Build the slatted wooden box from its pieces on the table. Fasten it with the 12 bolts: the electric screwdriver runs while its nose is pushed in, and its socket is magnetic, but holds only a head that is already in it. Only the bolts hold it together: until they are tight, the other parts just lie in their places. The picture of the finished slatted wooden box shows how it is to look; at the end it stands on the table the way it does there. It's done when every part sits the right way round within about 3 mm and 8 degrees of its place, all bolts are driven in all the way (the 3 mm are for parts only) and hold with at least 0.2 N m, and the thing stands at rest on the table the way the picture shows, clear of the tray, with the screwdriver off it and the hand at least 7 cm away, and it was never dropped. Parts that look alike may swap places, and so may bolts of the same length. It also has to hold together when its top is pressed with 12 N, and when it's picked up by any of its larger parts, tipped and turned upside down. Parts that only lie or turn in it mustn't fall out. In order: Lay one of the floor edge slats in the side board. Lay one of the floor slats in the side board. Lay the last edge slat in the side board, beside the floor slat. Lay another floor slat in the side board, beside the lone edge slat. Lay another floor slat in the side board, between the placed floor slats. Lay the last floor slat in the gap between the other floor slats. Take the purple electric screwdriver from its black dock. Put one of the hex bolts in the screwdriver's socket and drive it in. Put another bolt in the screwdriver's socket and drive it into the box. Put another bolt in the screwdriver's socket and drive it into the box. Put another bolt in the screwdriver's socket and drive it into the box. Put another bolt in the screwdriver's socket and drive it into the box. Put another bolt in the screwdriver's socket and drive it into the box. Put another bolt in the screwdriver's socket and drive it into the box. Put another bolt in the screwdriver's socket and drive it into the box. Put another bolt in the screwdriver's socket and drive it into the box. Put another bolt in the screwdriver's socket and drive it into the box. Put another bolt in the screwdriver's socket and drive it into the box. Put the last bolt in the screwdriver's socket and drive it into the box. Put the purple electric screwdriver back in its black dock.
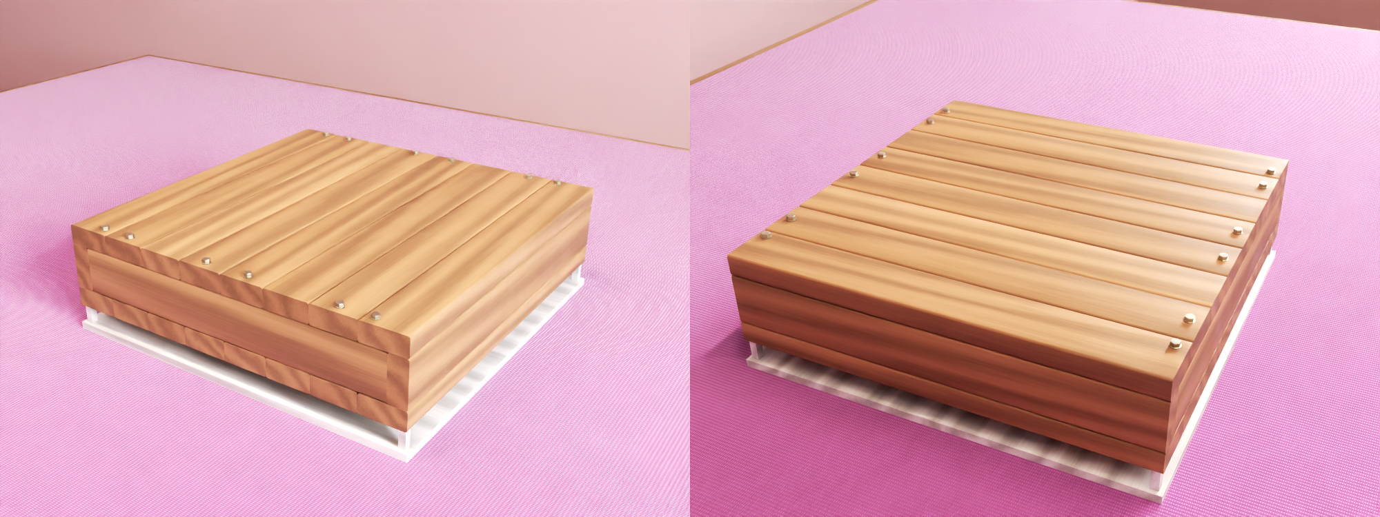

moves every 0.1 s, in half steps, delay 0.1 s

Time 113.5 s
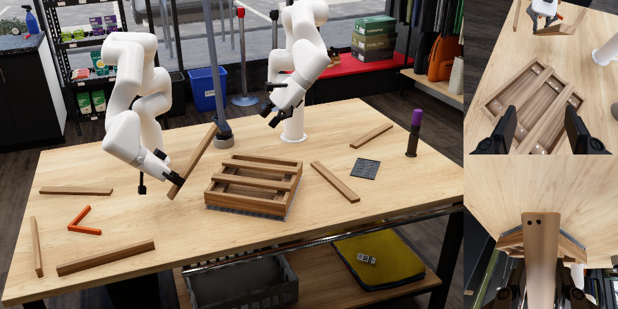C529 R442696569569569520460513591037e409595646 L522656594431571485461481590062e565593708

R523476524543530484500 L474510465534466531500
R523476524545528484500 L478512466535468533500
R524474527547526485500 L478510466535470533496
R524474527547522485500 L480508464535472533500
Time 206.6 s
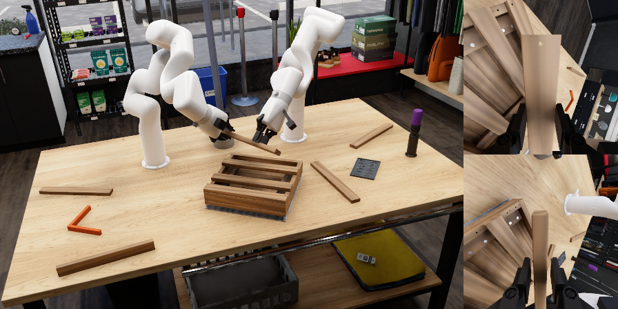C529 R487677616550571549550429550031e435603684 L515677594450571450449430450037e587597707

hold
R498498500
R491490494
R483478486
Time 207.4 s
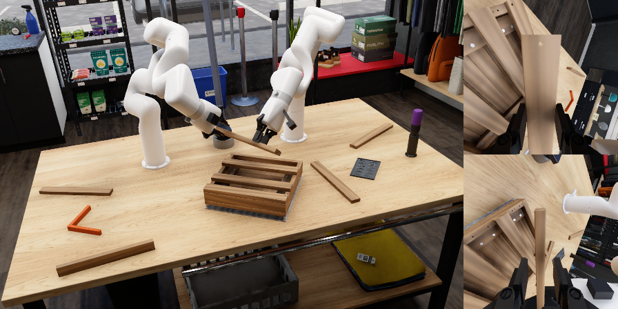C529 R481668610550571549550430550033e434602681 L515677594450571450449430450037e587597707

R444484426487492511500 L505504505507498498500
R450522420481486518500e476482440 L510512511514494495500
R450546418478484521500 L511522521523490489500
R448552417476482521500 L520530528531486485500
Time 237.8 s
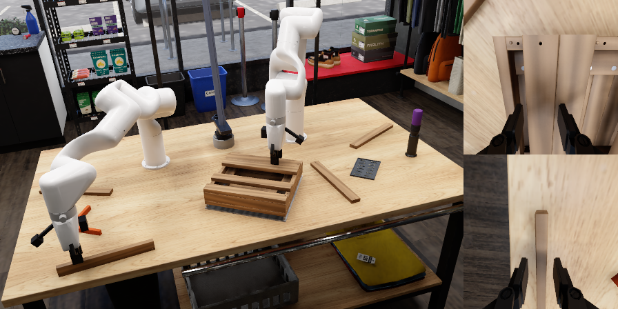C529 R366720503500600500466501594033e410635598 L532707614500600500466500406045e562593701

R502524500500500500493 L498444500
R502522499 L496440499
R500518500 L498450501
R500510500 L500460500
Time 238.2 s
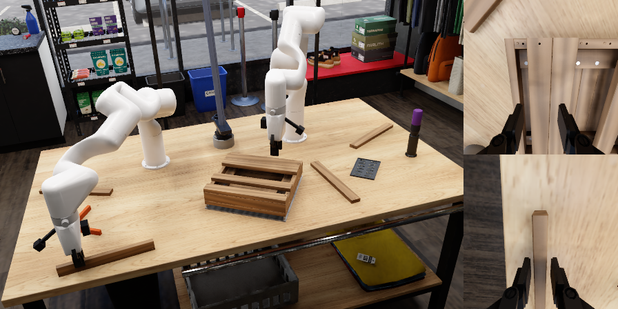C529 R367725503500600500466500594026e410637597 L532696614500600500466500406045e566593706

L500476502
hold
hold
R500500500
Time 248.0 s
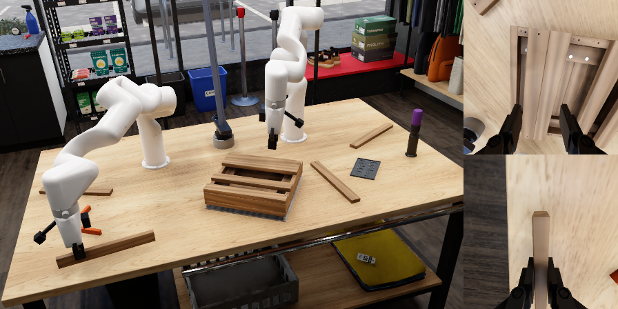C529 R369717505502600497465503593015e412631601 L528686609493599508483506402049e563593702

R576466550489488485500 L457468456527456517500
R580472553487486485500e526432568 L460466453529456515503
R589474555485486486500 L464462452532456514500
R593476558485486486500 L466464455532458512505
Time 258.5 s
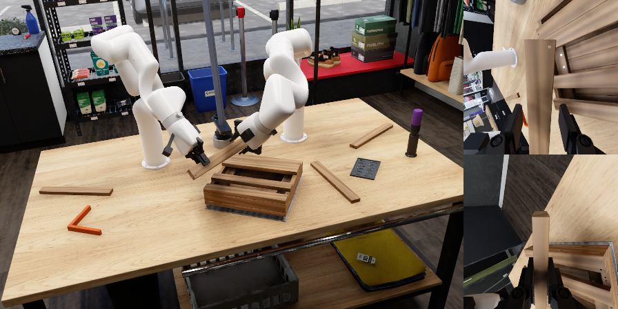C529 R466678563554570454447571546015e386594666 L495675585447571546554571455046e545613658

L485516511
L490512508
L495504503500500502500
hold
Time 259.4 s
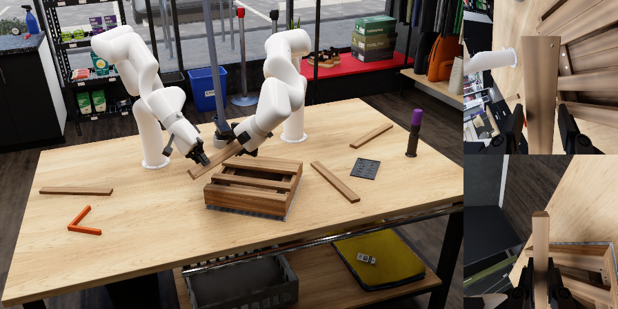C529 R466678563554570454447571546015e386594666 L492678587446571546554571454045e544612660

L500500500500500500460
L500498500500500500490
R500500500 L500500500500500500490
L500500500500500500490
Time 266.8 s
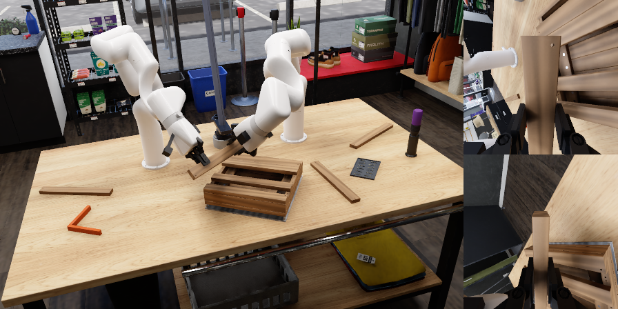C529 R466678563554570454447571546015e386594666 L492678587446571546554571454037e544612660

hold
R500500500
hold
hold
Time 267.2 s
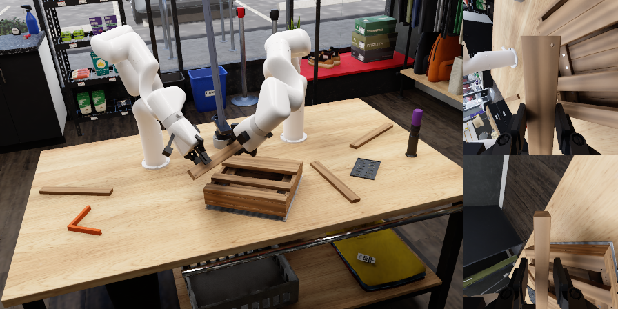C529 R466678563554570454447571546033e386594666 L492678587446571546554571454037e544612660

R495494505
R487482511
R475464519
R467452527
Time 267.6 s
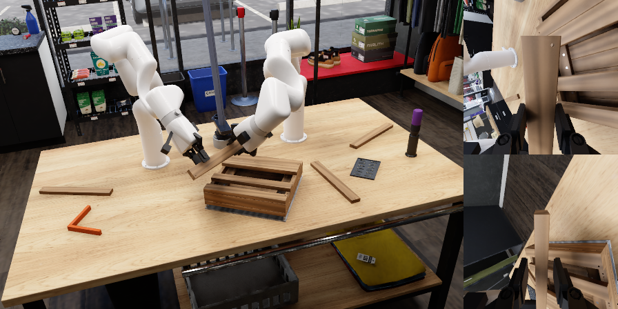C529 R464675565554570454447571546033e385594669 L492678587446571546554571454037e544612660

R452442536
R441438539502500500503
R428464524508506502500e480534580 L505502503496504499500e494496507
R415500504516510502505 L514504510490508500500
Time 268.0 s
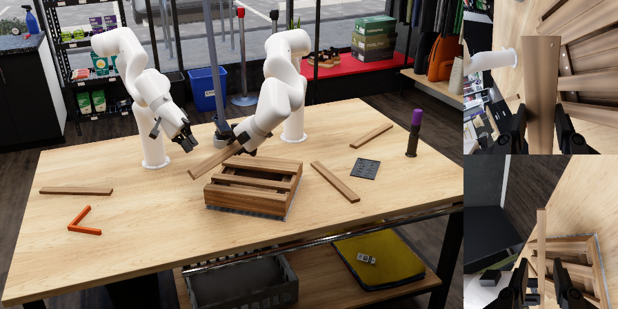C529 R454663572554570453447571546035e380600688 L492678587446571546554571454037e544612660

R405532485524514504500 L524510518484514500500
R405538475524516504500 L535516527476520498500
R405540475522516503500 L541522535468526496500
R400540479522518503504 L545524542462532495500
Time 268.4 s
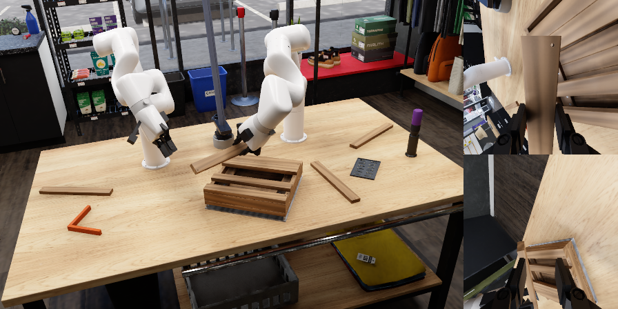C529 R435669569547578459451562562038e381601693 L498680591452577542548563439037e544608665

R399534485519516505500 L553526544463536493500
R400534488517514506500 L553528544465538491500
R399534492515516506500 L554526546465538491500
R404532495515514506503 L556524547466538489500
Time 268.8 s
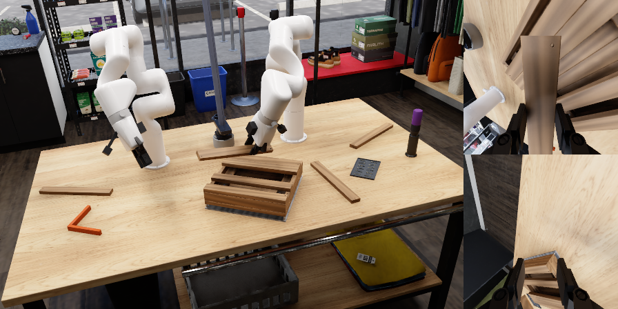C529 R413677565541584465457552574042e386598689 L509686600465588532531542415037e549599679

R402530498515516506500 L558522547467540490500
R402528505515514506500 L554522546470542487500
R396528511515516506500 L556524549471544485500
R398528514513514505503 L554524546473544485500
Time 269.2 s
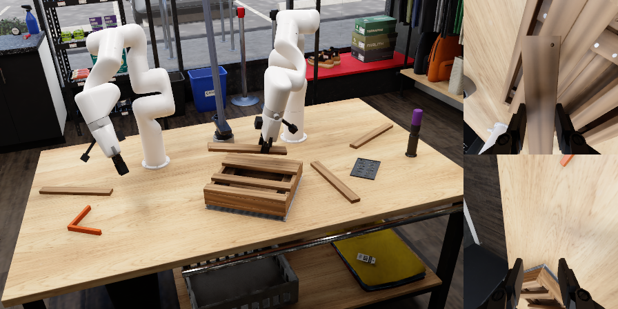C529 R393683566534589470464542583045e389596684 L521691610480596519505520402037e558594694

R398526520513514505500 L556526547475544484500
R403522527513514505500 L553526546478542482500
R403522534513516507500 L546528540481536485500
R403528536513514507503 L534532529486526488500
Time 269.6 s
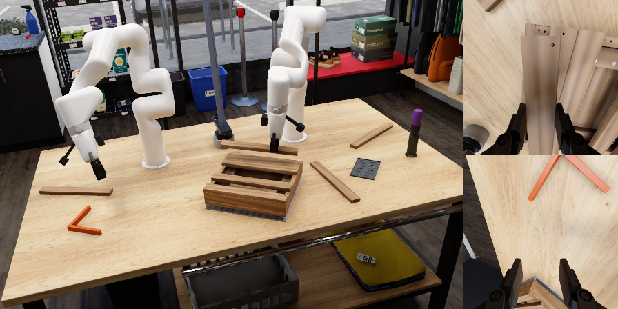C529 R372688571528593475472533590048e391595679 L532697620495600505476504403037e567593707

R406532541513514507500 L522532518492514492500
R405532544513516507500 L510528509
R411530550511516507500 L503516503498502500500
R413532561513516507504
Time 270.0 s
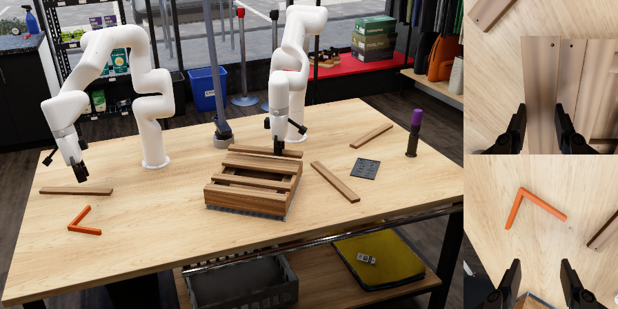C529 R352695579521596481481523595051e392594674 L536703623500600500467500406037e569593711

R419532562512516509500
R419534560512518509500
R419536562512520509500
R423534563512518509500 L500500500
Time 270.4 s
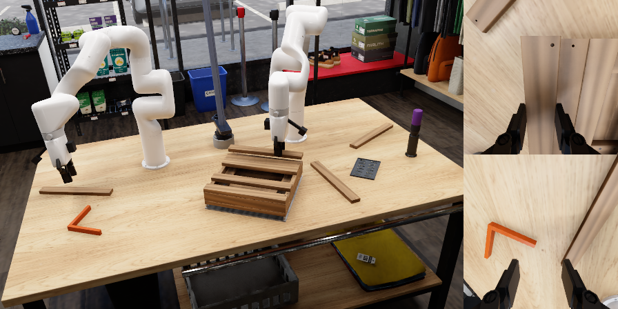C529 R335702592514598487492514599055e392593669 L536703623501600500466500406037e569593711

R426536566514520512500
R429540571513522514500
R440544570511520513500
R447544563510518511500
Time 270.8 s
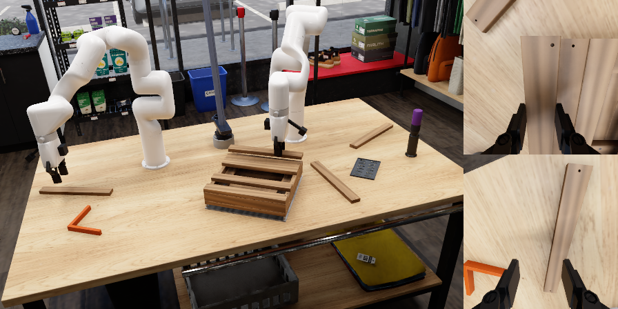C529 R319710606505600495506505600055e391593662 L536703623500600500466500406037e569593711

R460548546508514508500
R475552525505508505500
R486550513503504503500e494516433
R495538505
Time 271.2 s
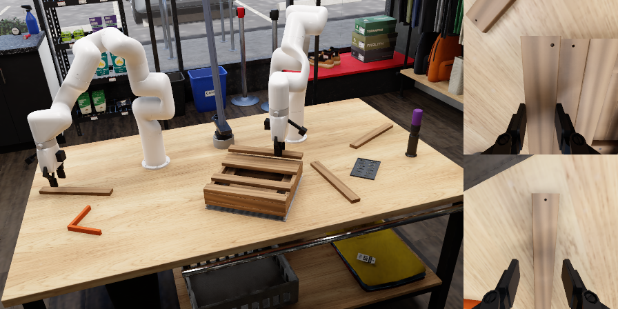C529 R312720615501600499514501599055e389595650 L536703623501600500466500406037e569593711

R498522500
R500510500
hold
hold
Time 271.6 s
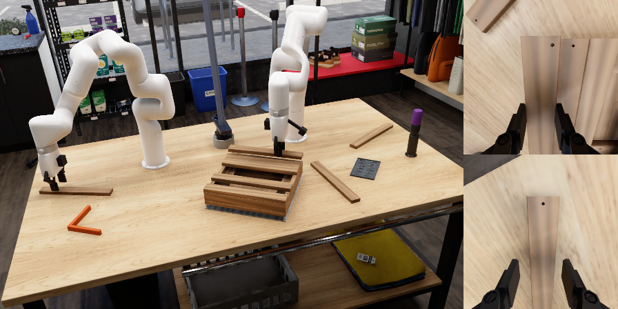C529 R311724615500600500514500599055e388597643 L536703623500600500466500406037e569593711

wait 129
L500502500
L499504498
L499508498
L499508498
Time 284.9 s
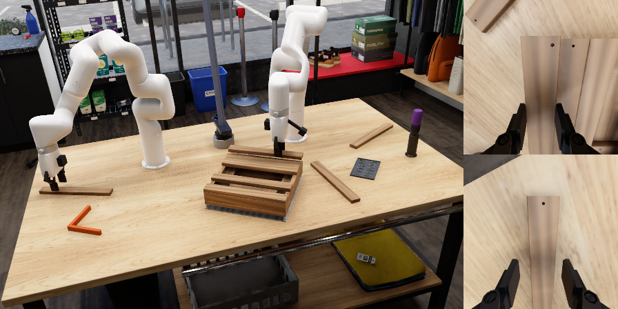C529 R311724615500600500514500599055e388597643 L536704623501600500466500406037e569593711

L500508500
L500508500
L498508500
L500508500
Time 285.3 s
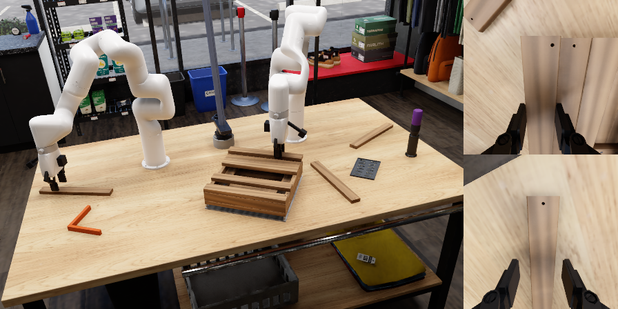C529 R311724615500600500514500599055e388597643 L536705623500600500466500406037e568593709

L500506500
L500506498
L500504498
L502504500
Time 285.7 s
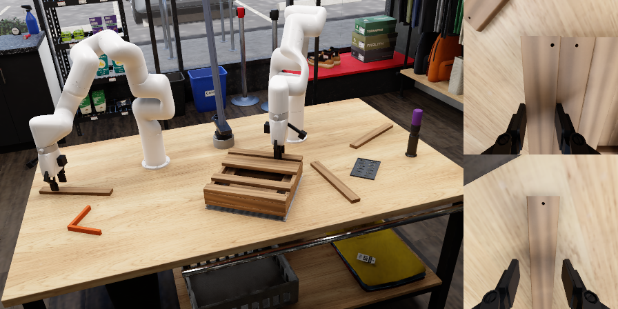C529 R311724615500600500514500599055e388597643 L536707623501600500466501406037e567593708

L500504500
L500504500
L500504500
hold
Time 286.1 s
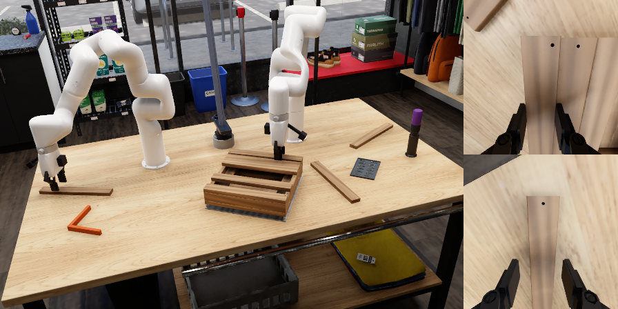C529 R311724615500600500514500599055e388597643 L536708623500600500466500406037e567593708

L500504500
hold
L500500500
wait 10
L498496500
L498492500
hold
L498498500
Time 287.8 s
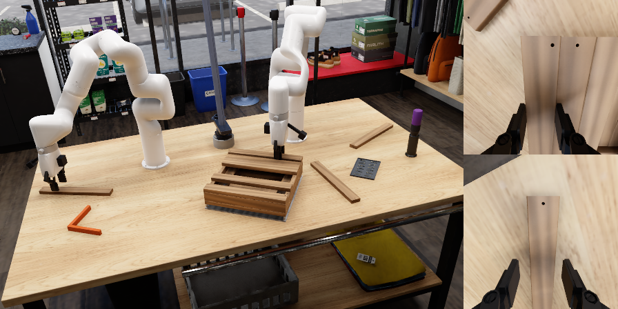C529 R311724615500600500514500599055e388597643 L536707623500600500466500406037e567593708

L498502500
L498504500
hold
hold
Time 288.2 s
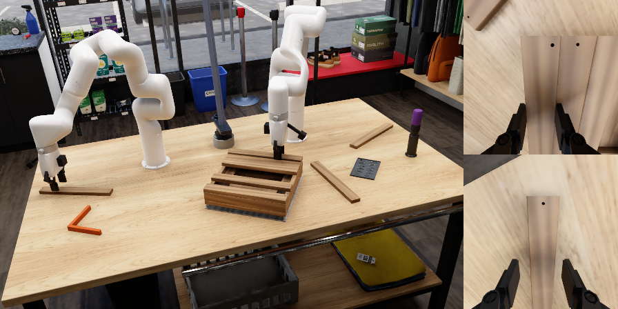C529 R311724615500600500514500599055e388597643 L535708623501600500466501406037e567593708

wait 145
L499500498500500500514
L499500498500500500508
hold
hold
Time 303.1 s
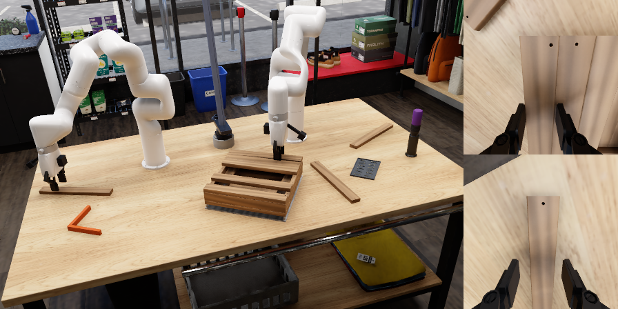C529 R311724615500600500514500599055e388597643 L535707622501600500466500406044e567593708

R500500500500500500503 L501502504
R503506503500500500503 L501492502
R507514506500500500493 L501478502
R507520506 L502462500
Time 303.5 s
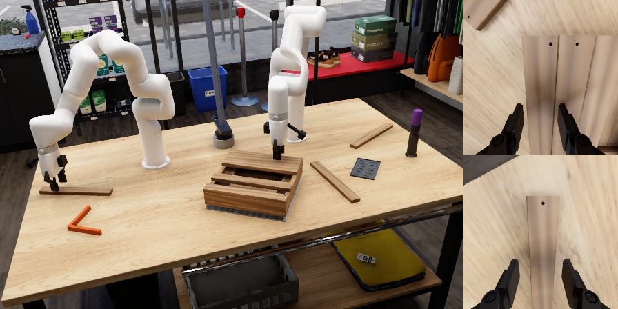C529 R312725616500600500514500599058e388597643 L535706623500600500466500406045e567593708

R503520503 L500450500
R500514500 L500442500
R500508498 L498440500
R498502500 L500452502
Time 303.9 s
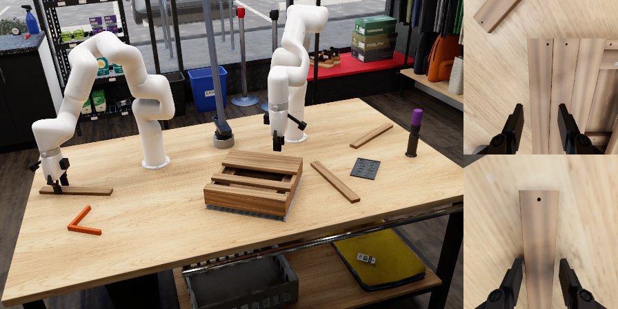C529 R313728616500600500514500599048e387598640 L536696623500600500466500406045e571593714

L498464500
R500502500 L500482498
L500492498
hold
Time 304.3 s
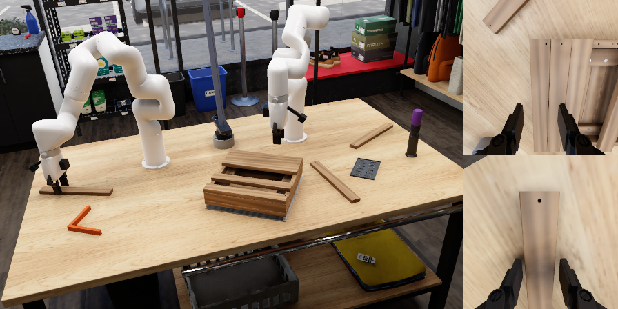C529 R312729616500600500514500599048e387598640 L535689623500600500466500406045e572594717

R500500500
R500500500500500500460
R500500500500500500460
R500500500500500500460
R500500500500500500460
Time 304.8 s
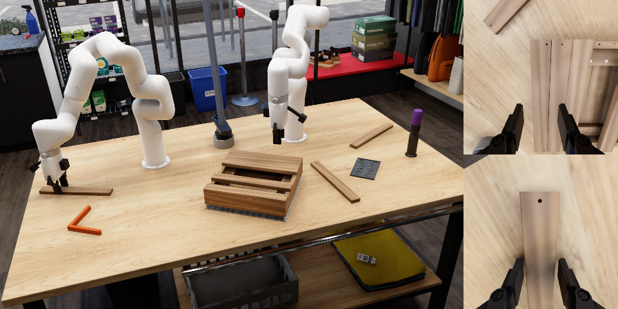C529 R312729616500600500514500599041e387599640 L535690623501600500466500406045e572594717

R502500500500500500462
hold
hold
hold
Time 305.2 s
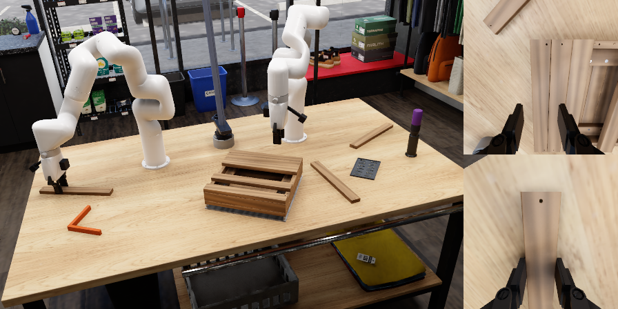C529 R312729616500600500514500599037e387598640 L535690623501600500466501406045e572594717

hold
hold
hold
hold
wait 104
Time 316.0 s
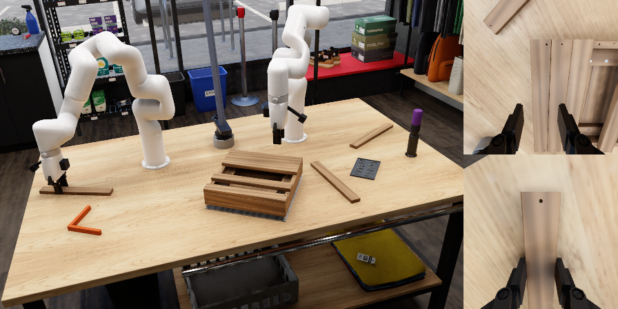C529 R313729616500600500514500599037e387598640 L535690623501600500466500406045e572594717

hold
hold
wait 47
R500494500 L507504496500502500500
R500482500 L519510488500508500500
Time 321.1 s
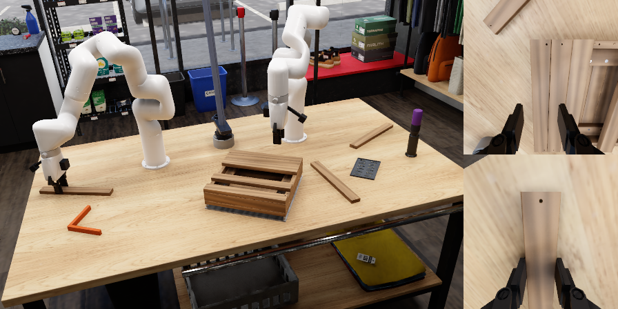C529 R313729616499600500514500599037e387598640 L535690623501600500466500406045e572594717

R502462499500500498500 L538518480500516500505
R510446494503498497500 L554524472500524500500
R526438488508494494500 L571530464500530500500
R549440483513488491500 L583534457500536500500
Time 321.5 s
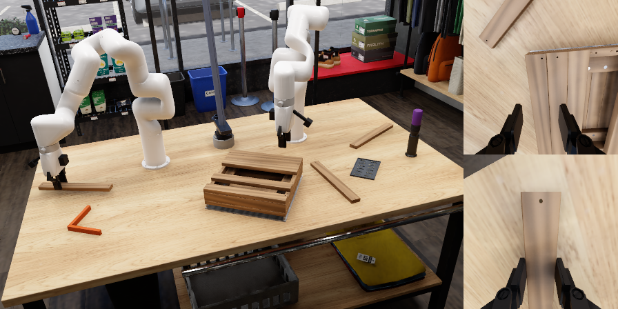C529 R313722616500600500514500599037e389596647 L542693619501600500457501410051e571594714

R569446478519484488500 L590534452500540500500
R578452476522480485500 L592534453500540500500
R586452468525478483500 L593534451498540500504
R593456467525478481500 L590536452498540501500
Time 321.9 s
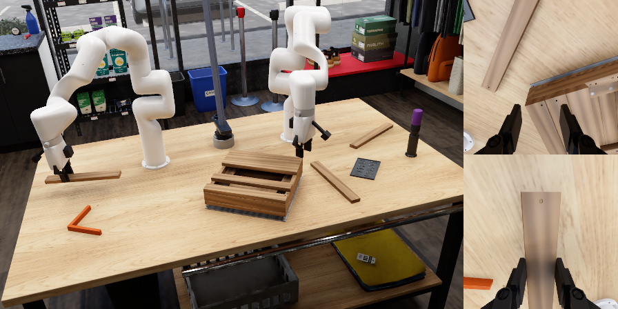C529 R324712612506599510505490599037e391593663 L558699611501600501436501423050e568593705

R598458462526478480500 L590536454498540500506
R595460464524478479500 L588538460500538500500
R593458459524478479500 L584538461498538500500
R587456456522480477500 L584542461498534500500
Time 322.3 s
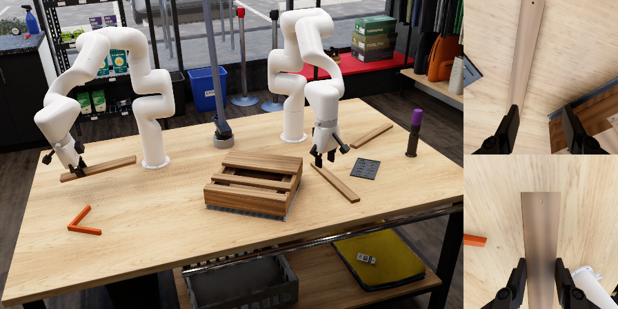C529 R345702605516594529485473595037e392593662 L579707600500600501415501447056e562594691

R582456452522482477500 L562544464498528500500
R586456451521480474500 L537554474500518500500e481528434
R592456453521480474500 L515554487500508500500
R590458462521482474500 L501544494
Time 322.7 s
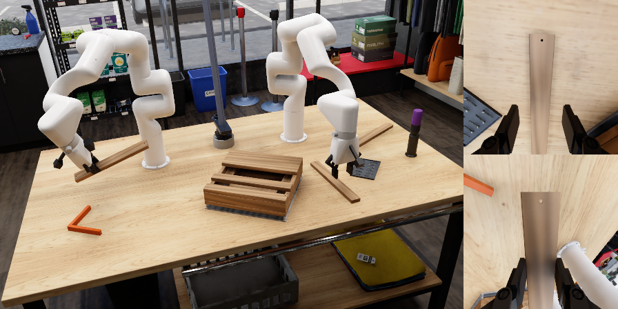C529 R363693595524586546467463587037e396594650 L593717593500600501406500465056e558599675

R593456465521484474500 L502528499498500500500
R592460471519484474500
R593460475519484472500 L500502500
R594462478519486472500
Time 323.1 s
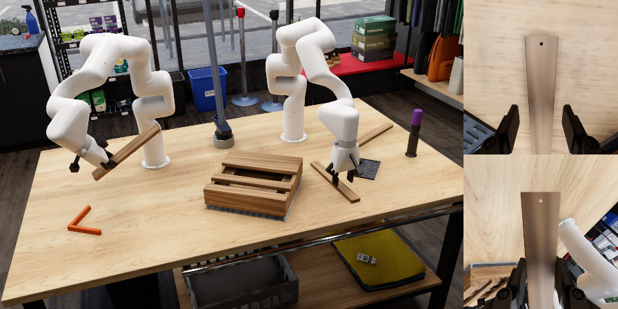C529 R381684589531574560450459576037e401597639 L593724593500600501406500467056e557602670

R591462483517488471500
R583464488515488473500
R564472491514490479500
R548478495510494484500
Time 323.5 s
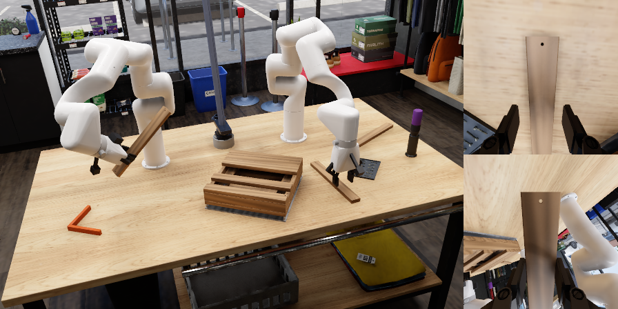C529 R399677585537560571436461566037e404600632 L593724593500600500406500466056e557602671

R527488498506498491500
R513494499
hold
R500500500500500498500
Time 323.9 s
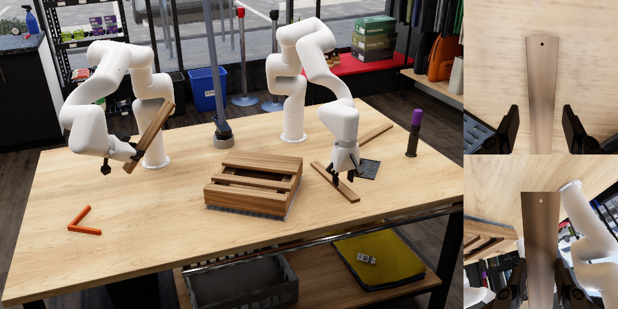C529 R406674585539554575431463562037e405602629 L593724593500600500406500466056e557602671

hold
hold
hold
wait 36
R510502500497496497500
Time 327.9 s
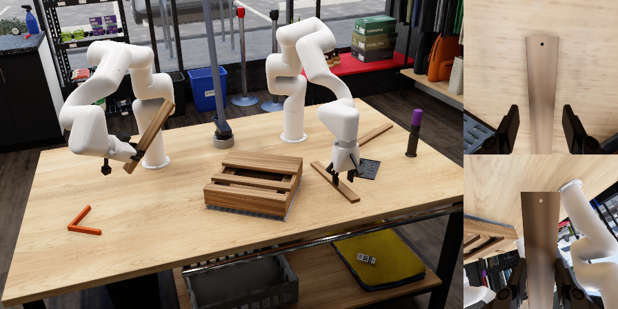C529 R406674585539554575431463562037e405602629 L593723593500600500406500466056e557602671

R523504498491492494500
R545506495482484489500
R560508490473480483500
R579512491468474480500
